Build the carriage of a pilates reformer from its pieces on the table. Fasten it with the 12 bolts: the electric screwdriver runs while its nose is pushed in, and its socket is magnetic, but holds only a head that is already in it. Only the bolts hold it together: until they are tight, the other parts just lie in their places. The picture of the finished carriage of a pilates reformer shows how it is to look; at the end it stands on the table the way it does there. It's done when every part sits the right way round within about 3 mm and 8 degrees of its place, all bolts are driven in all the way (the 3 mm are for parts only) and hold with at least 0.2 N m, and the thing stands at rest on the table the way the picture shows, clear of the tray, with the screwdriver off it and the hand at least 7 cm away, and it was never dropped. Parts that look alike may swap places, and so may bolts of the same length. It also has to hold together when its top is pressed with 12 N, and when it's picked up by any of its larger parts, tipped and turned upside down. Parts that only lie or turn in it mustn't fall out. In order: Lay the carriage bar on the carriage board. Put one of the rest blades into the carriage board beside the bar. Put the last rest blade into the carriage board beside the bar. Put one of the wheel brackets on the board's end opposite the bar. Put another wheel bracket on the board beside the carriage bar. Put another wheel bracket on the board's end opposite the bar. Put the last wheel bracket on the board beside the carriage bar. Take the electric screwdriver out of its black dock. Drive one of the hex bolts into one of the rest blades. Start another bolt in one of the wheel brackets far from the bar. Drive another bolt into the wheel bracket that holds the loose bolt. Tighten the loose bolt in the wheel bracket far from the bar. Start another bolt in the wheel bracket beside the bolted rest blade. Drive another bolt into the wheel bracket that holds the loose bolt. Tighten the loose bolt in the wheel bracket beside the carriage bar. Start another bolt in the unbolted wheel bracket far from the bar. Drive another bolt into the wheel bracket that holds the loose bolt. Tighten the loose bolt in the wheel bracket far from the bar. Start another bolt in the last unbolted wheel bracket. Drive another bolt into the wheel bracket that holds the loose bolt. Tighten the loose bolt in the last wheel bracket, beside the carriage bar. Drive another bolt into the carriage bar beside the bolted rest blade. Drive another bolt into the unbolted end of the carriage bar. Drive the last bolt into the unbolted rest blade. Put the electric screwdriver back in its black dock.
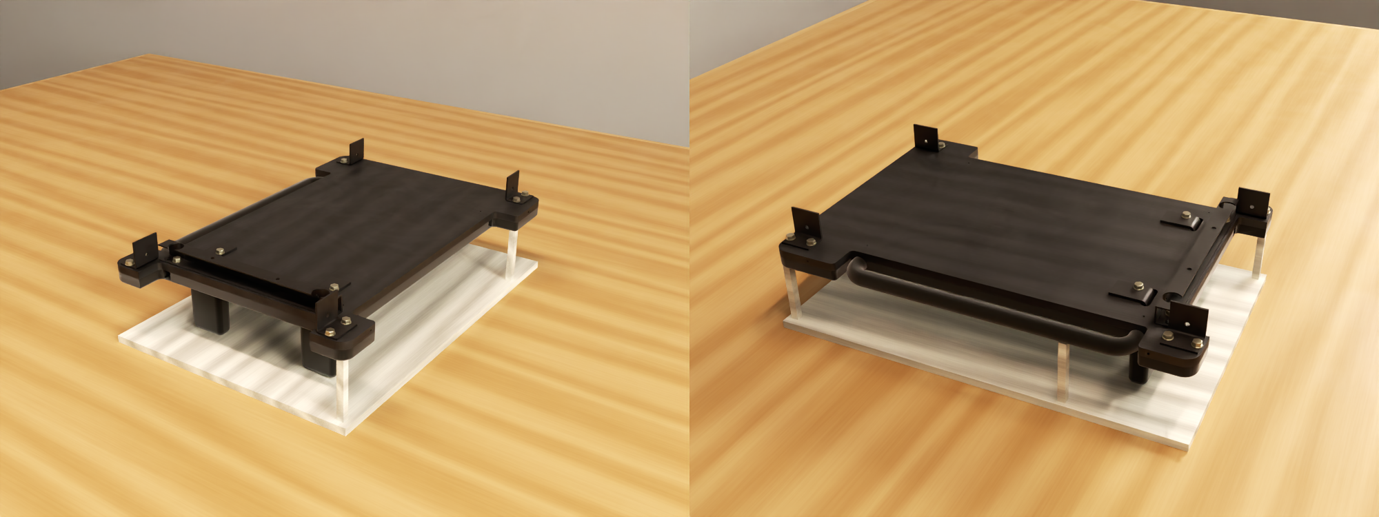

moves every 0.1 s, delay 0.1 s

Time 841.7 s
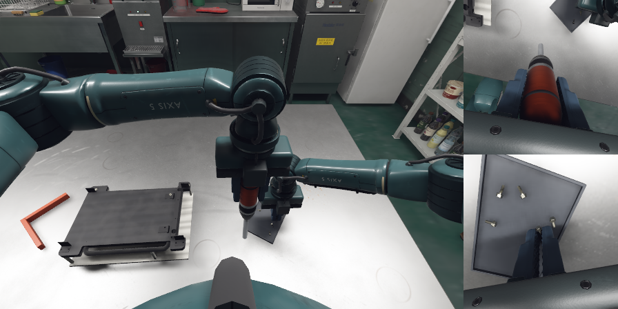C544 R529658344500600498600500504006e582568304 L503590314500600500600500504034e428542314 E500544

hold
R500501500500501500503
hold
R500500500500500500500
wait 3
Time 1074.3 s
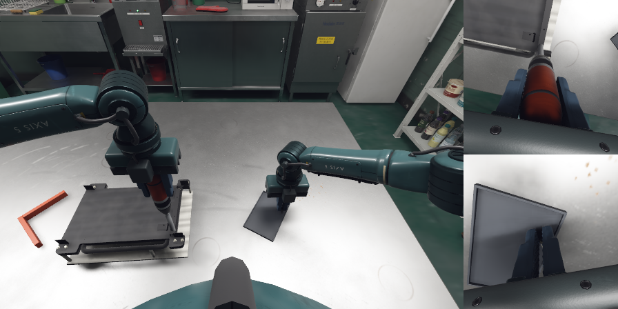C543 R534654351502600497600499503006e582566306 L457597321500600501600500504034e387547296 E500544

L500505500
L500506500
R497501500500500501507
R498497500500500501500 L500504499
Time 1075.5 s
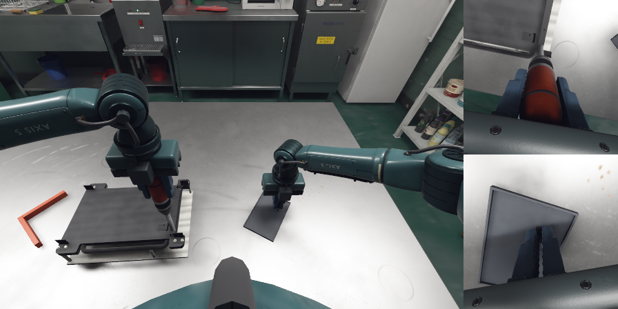C544 R531654352500600498600500504015e580566307 L457598321500600501600500505034e387547296 E500544

R500501500500500500497
hold
R500500497500500500497 L500504499
R500500491
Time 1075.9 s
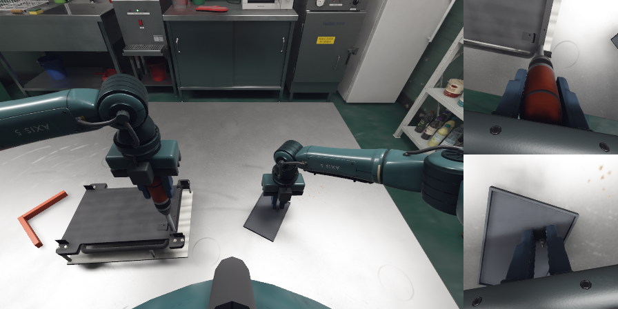C544 R531654352500600498600500504014e580566306 L457598321500600501600500505034e387547296 E500544

R501500489
R500501488
R500502492
R500503496 L500504500
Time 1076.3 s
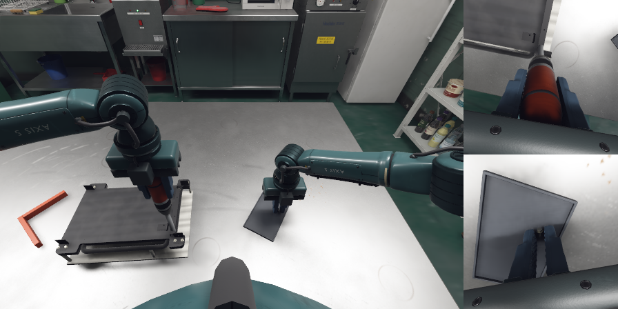C544 R531654347500600498600500504011e583566305 L457598321500600501600500505034e387547296 E500544

R500503499499500500503
L500505499
R501501501500500499497
hold
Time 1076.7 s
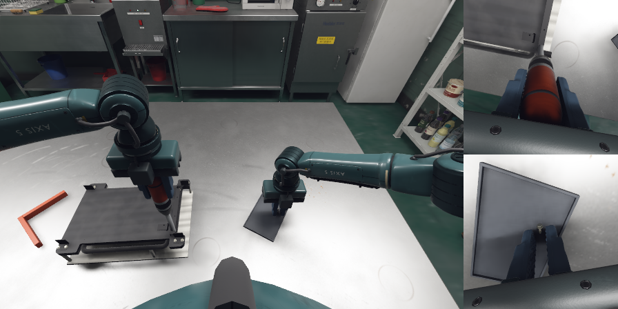C544 R531654347500600497600501504014e583566305 L457599321500600501600500505034e387547296 E500544

R501501500500500500497
hold
hold
hold
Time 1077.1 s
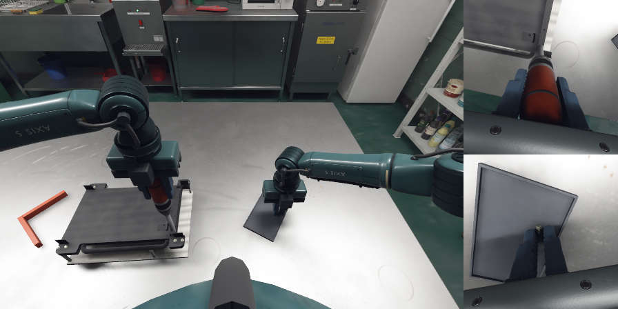C544 R531654347500600498600500503010e583566305 L457599321500600501600500505034e387547296 E500544

hold
hold
hold
hold
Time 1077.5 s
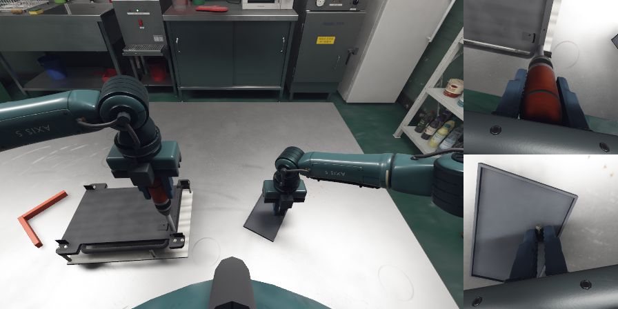C544 R531654347500600498600500503010e583566305 L457599321500600501600500505034e387547296 E500544

hold
hold
hold
hold
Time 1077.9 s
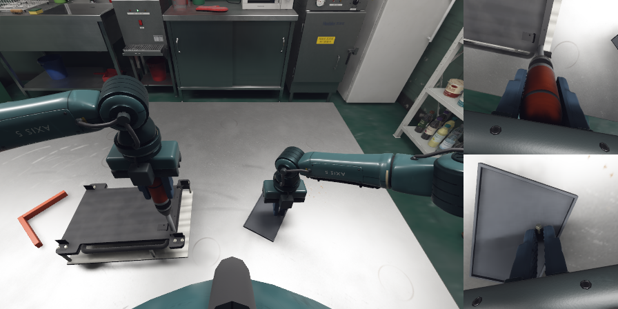C544 R531654347500600498600500503010e583566305 L457599321500600501600500505034e387547296 E500544

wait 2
L500501500
L500498500
L500498500
hold
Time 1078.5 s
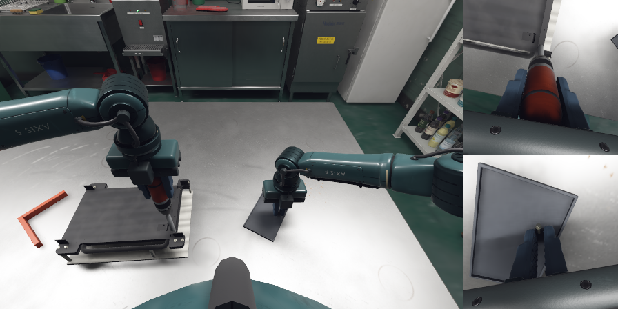C544 R531654347500600498600500504010e583566305 L457598321500600501600500505034e387547296 E500544

hold
hold
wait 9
R500501500500500500497
L501499500500498500500
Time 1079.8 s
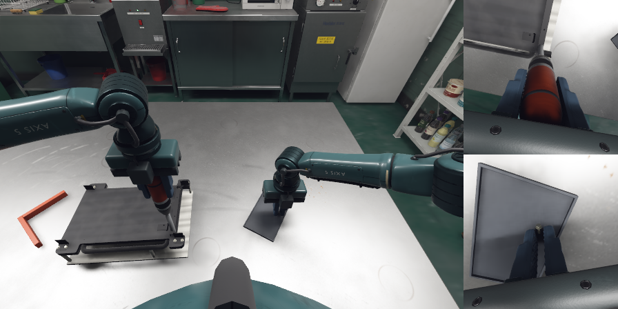C544 R531654347500600497600500503010e583566305 L457598321500600501600500505034e387547296 E500544

L501499501500496500500
R501501500500500500497 L500498501
L500497500
hold
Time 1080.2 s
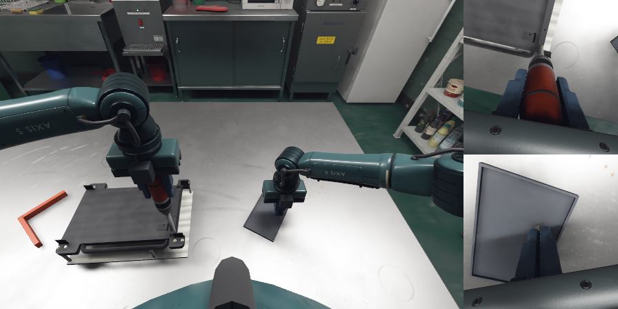C544 R531654346500600498600500504002e583566305 L457598321500600500600500508034e387547296 E500544

R501497501 L500496500
R501490501
R499482499499497501507 L500497500
R496479495496491504500 L500498500
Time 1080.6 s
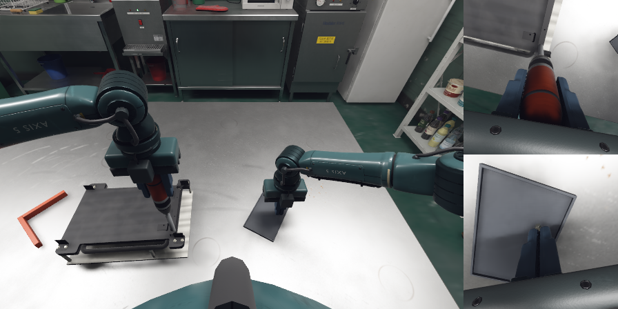C544 R531652346500600497600500504001e584564305 L457597321500600501600500508034e387547296 E500544

R492482491492483510500 L500496501
R487489484487473516500 L501494501
R485495480486466522500 L501489500500501500500
R483496479489465528500 L500481499500502500500
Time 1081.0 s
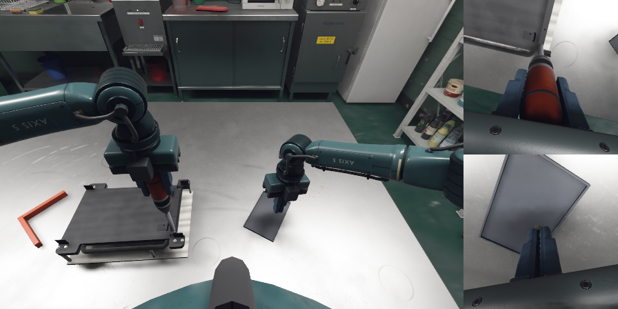C544 R527645341486597481592520533002e586565304 L457595321500600500600500508034e387545296 E500544

R483496478493466532500 L503476498500502500500e502486503
R483495478497468535500e504519490 L510477498500502500500
R483494480501472536500 L521484497500502500500
R481493481506476539500 L534492495
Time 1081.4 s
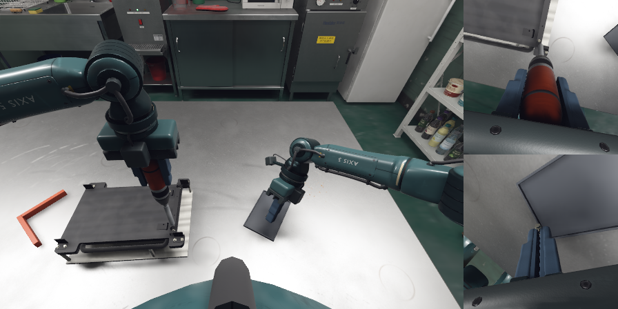C544 R519643332458580458547559566002e587573300 L460586320500600500600500505034e391540299 E500544

R481494481511480540500 L543500493
R482493482516485541500 L546501493
R481493482520489540500 L546500493
R482493483524493538500 L545500493
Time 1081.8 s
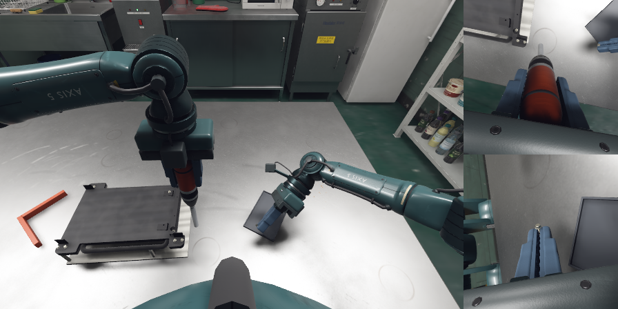C544 R510639323429554454489556582002e591584290 L479585318500600500600500504034e407539309 E500544

R484494484526498533500 L543501493
R486495486525502527500 L541502493
R489495490521503519500 L534501494
R492496493515503513500 L526500495
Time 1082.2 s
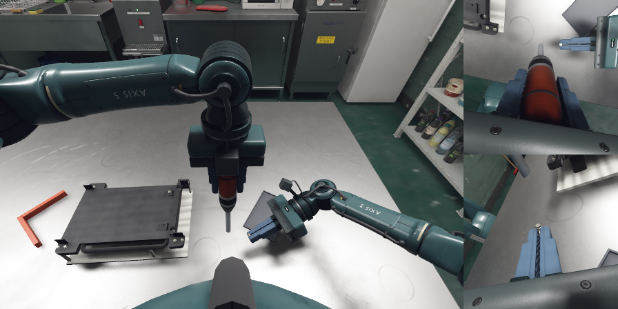C544 R503636317410531468471514595002e595593277 L497586315500600500600500504034e424539314 E500544

R496498496509502507500 L516499497
R498499498504501503500 L507499499
hold
hold
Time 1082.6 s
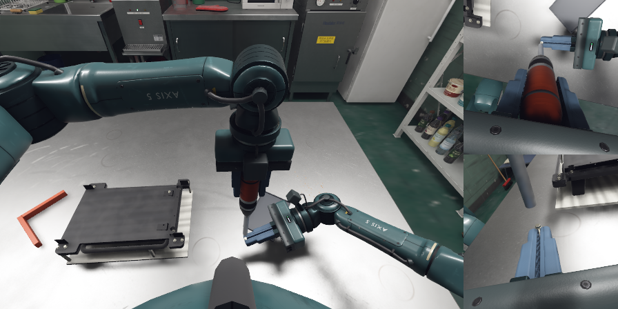C544 R502635315407526474473499596002e596594273 L503587314500600500600500504034e428539314 E500544

hold
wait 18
L500501500
L500507500
L500512500
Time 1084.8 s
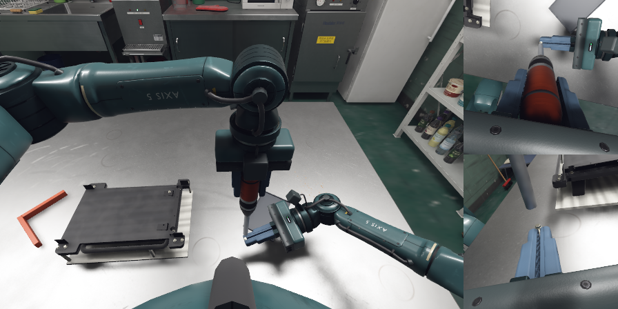C544 R502635315407526474473500596002e596594273 L503587314500600501600500504034e428540314 E500544

L500512500
L501509500
L501506499
L500503499
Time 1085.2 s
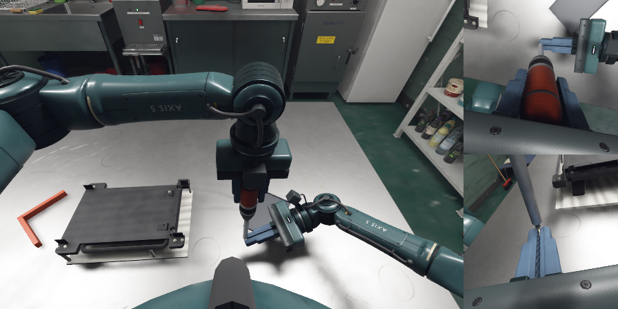C544 R502635315407526474473500596002e596594273 L503592314500600500600500504034e428542314 E500544

hold
hold
L500500500
hold
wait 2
